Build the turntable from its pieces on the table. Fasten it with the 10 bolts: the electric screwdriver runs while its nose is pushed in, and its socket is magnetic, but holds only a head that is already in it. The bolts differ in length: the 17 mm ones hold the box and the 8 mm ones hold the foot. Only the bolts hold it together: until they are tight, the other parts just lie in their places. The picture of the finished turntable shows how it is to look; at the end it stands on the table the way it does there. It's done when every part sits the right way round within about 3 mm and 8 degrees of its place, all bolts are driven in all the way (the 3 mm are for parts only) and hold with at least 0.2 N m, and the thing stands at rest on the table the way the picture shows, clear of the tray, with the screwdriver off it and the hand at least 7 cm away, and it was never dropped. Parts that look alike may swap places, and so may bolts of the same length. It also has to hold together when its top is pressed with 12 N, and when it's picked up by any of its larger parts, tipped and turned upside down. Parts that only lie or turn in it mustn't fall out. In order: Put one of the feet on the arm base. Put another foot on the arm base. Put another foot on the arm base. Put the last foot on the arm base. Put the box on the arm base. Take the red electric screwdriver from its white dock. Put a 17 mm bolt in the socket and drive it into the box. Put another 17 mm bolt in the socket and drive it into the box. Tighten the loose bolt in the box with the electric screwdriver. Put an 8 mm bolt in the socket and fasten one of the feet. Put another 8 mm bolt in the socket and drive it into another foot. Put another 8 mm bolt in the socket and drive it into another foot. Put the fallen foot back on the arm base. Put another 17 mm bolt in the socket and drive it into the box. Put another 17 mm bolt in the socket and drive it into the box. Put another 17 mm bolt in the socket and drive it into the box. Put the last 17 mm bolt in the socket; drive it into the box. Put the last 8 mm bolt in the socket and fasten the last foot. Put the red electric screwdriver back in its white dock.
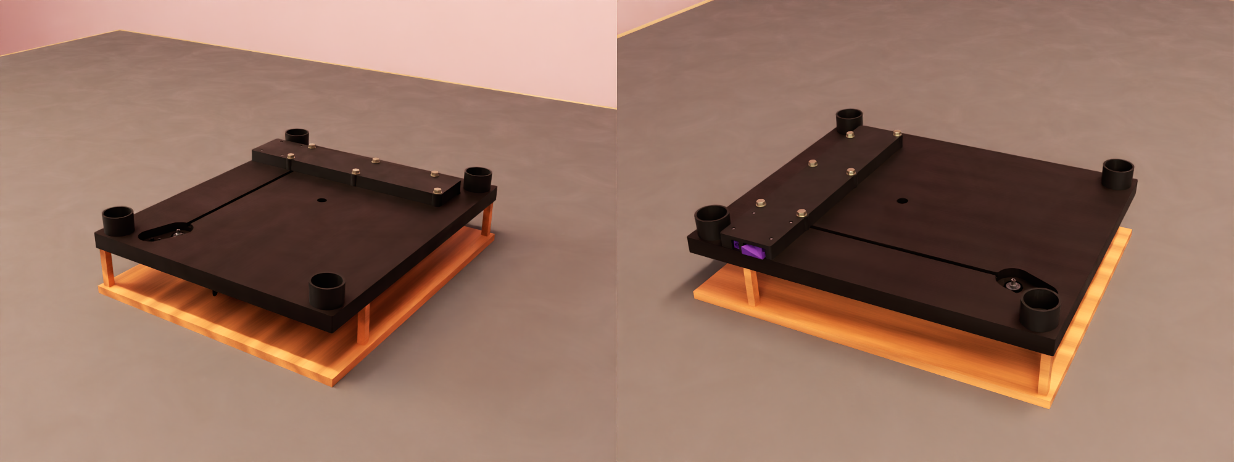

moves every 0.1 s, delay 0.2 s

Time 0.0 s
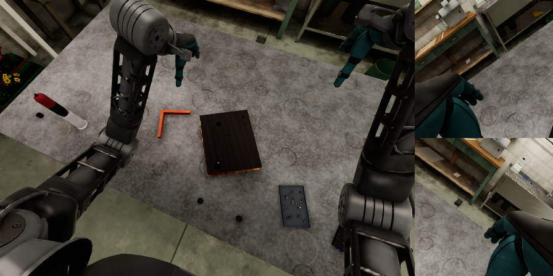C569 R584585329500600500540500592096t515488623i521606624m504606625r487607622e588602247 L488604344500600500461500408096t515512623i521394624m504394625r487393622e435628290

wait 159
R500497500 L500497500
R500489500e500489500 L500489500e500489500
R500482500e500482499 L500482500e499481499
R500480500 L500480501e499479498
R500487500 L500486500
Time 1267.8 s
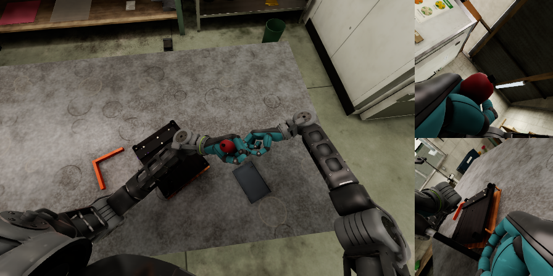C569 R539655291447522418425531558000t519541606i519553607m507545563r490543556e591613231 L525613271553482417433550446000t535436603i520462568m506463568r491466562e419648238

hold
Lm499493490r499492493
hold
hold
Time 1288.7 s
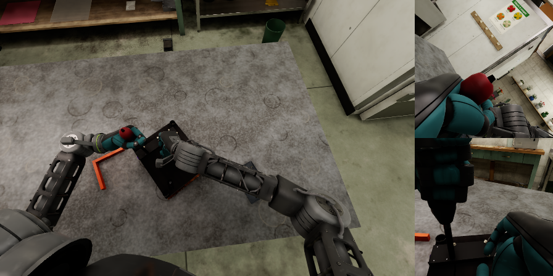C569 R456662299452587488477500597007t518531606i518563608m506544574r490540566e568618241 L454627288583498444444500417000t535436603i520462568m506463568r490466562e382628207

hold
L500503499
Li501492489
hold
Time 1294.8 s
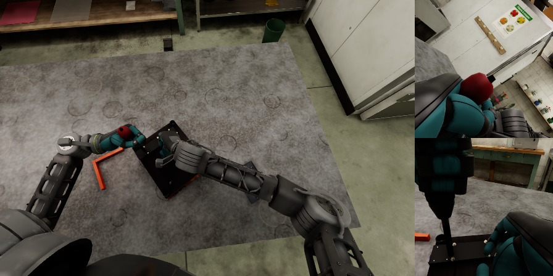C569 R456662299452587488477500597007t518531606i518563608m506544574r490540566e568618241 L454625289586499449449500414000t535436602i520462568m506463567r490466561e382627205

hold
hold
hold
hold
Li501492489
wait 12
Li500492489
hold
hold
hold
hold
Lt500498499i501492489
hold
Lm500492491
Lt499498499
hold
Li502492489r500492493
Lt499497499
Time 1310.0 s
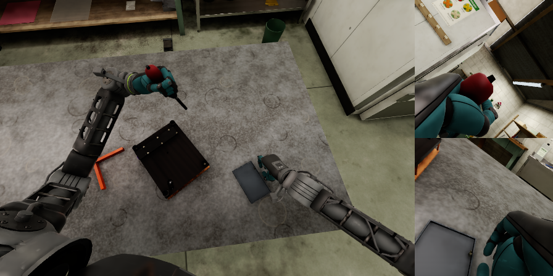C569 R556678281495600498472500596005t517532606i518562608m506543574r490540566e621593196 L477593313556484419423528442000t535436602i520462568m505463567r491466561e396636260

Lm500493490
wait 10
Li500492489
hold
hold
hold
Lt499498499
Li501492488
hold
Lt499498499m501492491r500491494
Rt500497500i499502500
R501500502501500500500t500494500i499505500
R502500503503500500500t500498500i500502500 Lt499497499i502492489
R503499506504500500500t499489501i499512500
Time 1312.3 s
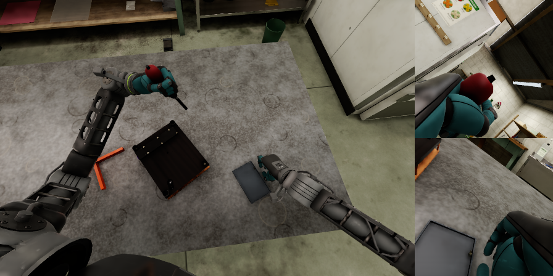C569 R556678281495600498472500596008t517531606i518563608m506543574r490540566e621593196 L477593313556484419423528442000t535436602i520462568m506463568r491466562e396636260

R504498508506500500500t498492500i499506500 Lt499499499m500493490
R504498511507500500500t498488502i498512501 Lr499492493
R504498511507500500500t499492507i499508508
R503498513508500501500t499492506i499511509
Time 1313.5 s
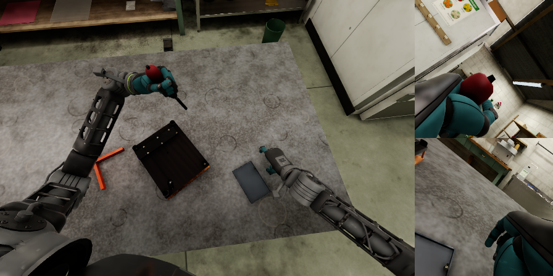C569 R559676290495598518472482594043t515507620i515587621m506543574r490540566e620597193 L477593313556484419423528442000t535436603i520462568m506463568r491466562e396636260

hold
hold
hold
Lm499493490
hold
hold
Lm500493490
Li500491489
hold
hold
Lt499498499
Li501492489
Lt499498498
Li502492489m501493490
Lt499498498r499492493
hold
Lt499499500
Lt500499500
hold
hold
hold
hold
hold
Lm500493490
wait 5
R497500502
R493501505
R486503509
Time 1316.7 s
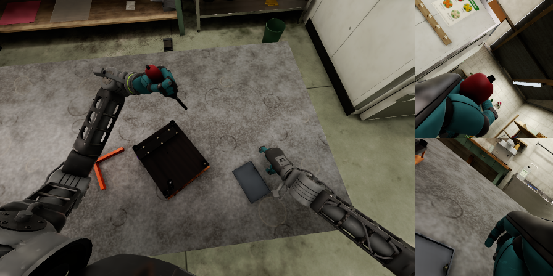C569 R559676291495598518472482594044t515507620i515587621m506543574r490540566e620597194 L477593313556484419423528442000t535436602i520462568m506463568r490466561e396636260

R480505513e492510518
R482507511
R490509507501501500500 Lr500491493
R495509501
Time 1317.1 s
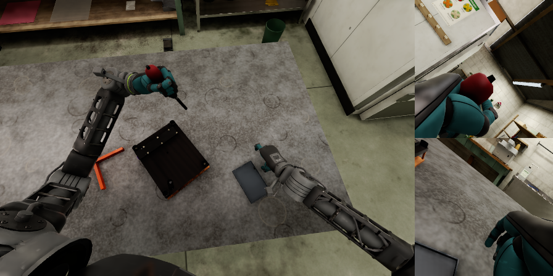C569 R554678294495598517472482594044t515507620i515587621m506543574r490540566e618600199 L477593313556484419423528442000t535436602i520462568m506463568r490466561e396636260

R495504497500500500500
R493499497
R493497497
R492498496t501499500 Li501492488
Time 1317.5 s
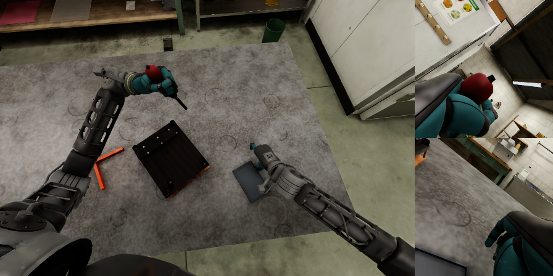C569 R550681295495598518473481594044t515507620i515587621m506543574r490540566e615604201 L477593313556484419423528442000t535436602i520462568m506463568r491466561e396636260

R492500495
R491502494t504498501
R490502493t507497501
R489502492t510497501
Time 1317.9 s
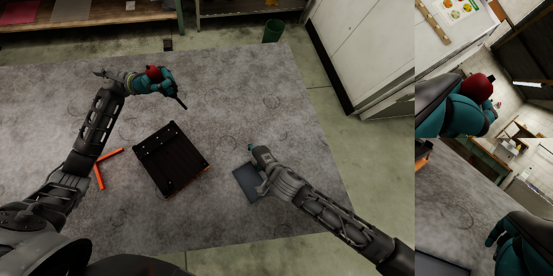C569 R548680294496598518473481594042t509508620i515587621m506543574r490540566e615604200 L478593313556484419423528442000t535436602i520462568m506463568r491466561e396636260

R489502493t513496500
R489499494t514496500
R491494495t514495500
R496492494497501501500t507502495i499495493
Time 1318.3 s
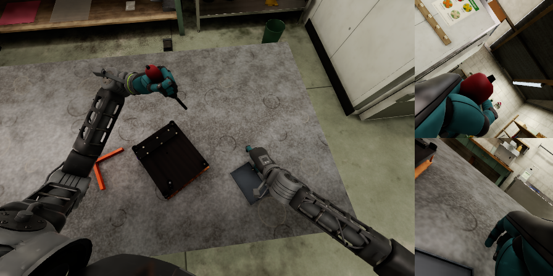C569 R546680293496598519472481594042t508509620i515587621m506543574r490540566e614605200 L478593313556484419423528442000t535436602i520462568m506463568r491466561e396636260

R507493494494501500500t497506492e507485503
R514496493492500500500t496513487i501489488 Lr499492493
R516499493490500500500t499511491i502490492
R513501493490500500500t501510495i502491495 Li500491489m499493490
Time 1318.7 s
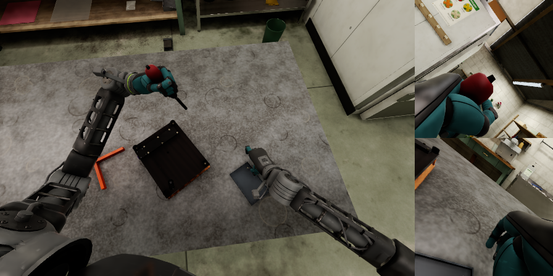C569 R545678290495599514473485595038t517510615i515582615m506543574r490540566e616603200 L477593313556484419423528442000t535436602i520462568m506463568r491466561e396635260

R510501495492500500500t501511498i501490499
R507500497495500500500i501489500
Rt501506500i501495500 Lm500493490
R501500500499500500500t501504500i501496500 Lt499498499i501492489
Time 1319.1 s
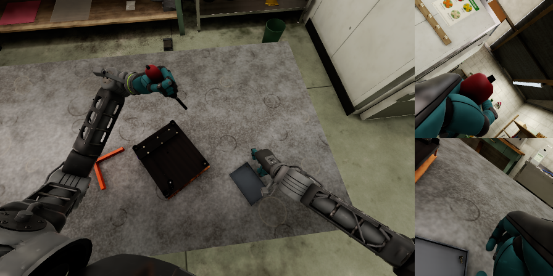C569 R551678287495600501473498596018t517524607i517569608m506543574r490540566e618596201 L477593313556484419423528442000t535436602i519462568m505463568r490466561e396636260

R500500500t500496500i501498499
Rt500501498i501491497m500500498r500500498 Li502492489
Rt501509495i502487493m500500497r500500497 Lm501493490
Rt501515494i502486493m500500497r500500497
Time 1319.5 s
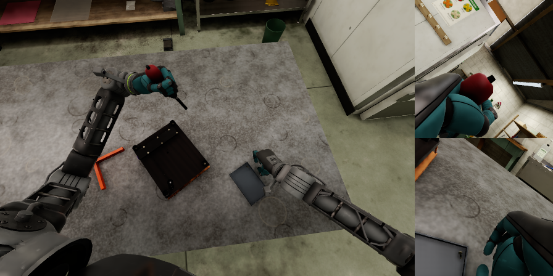C569 R552678286495600499473500596009t518530606i518562608m506543574r490540566e619596201 L477593313556484419423528442000t535436602i519462568m505463568r490466561e396636260

Ri501493497m500500497r500500497
Rt500495504i498511506m500500502r500500503 Lt499499499
Rt499494504m500500502
Rm500500502
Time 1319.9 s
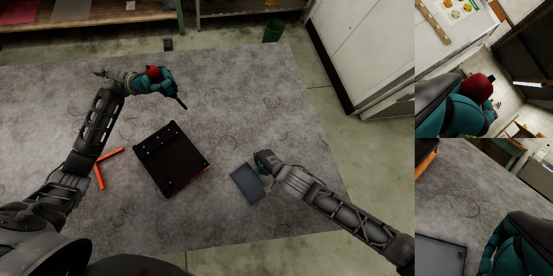C569 R552678286495600499473500596000t518539602i520551603m506543571r490540562e619596201 L477593313556484419423528442000t535436602i520462568m506463568r490466561e396636260

Rm500500502
hold
hold
Lr499491494
hold
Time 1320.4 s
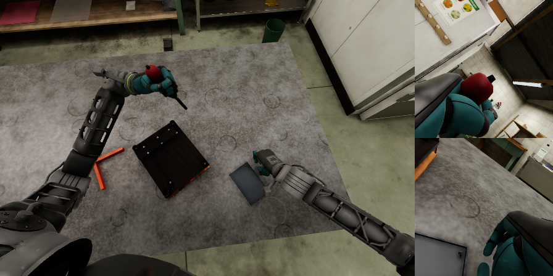C569 R552678286495600499473500596005t517533606i518561608m506543574r490540566e619596201 L477593313556484419423528442000t535436602i520462568m506463568r490466562e396636260

Lm500493490
hold
hold
hold
hold
Lr500492493
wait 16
Lr499492493
hold
hold
hold
Rt500495500i499505500 Li501491489
R499500501501500500500t500494501
R499499503503500500500
R497498504505500500500t499489502i498511500
R496497505506500500500t500496500i500505500
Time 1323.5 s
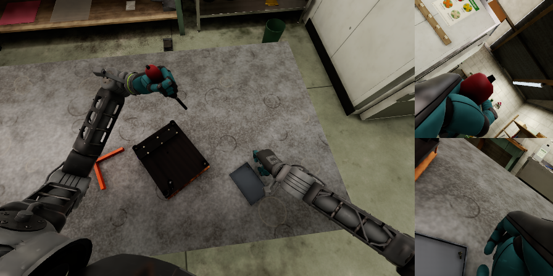C569 R552678286495600499473499596011t517529606i517565608m506543574r490540566e619596201 L477593313556484419423528442000t535436602i520462568m505463568r490466561e396636260

R496497506507500500500t498489503i498513505
R497496507507500500500t499493505i499506505
R497497508508500500500t498490507i498512510
R496497509509500500500t498491509i499508509
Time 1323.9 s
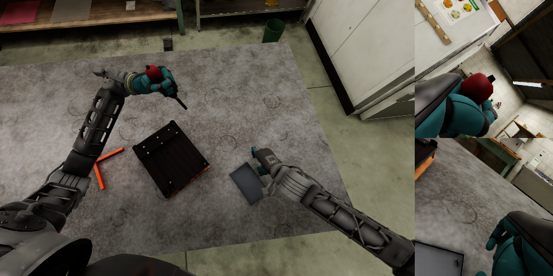C569 R550676289495600508473491596024t517520608i516574609m506543574r490540566e618598200 L477593313556484419423528442000t535436602i520462568m505463568r490466561e396636260

R497498506i500506506
R499499503t499497504
hold
Rt501500500
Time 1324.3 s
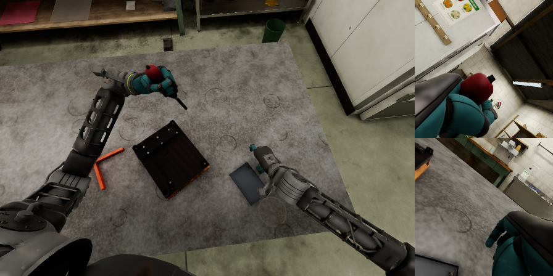C569 R549675292495598518473482594043t514508618i515587621m506543574r490540566e617601198 L477593313556484419423528442000t535436602i520462568m505463568r490466561e396636260

Rt501499500
hold
hold
hold
hold
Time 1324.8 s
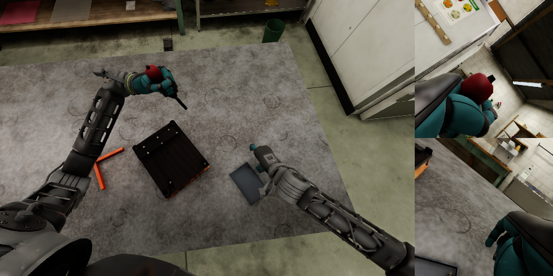C569 R549675292495598518473481594044t515507620i515587621m506543574r490540566e617601199 L477593313556484419423528442000t535436602i520462568m505463568r490466561e396636260

hold
hold
hold
hold
hold
Lr500491494
Li501492489
hold
hold
hold
hold
Lr499492493
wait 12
R495501503
R489502506
R484504509e493508514
R481505511
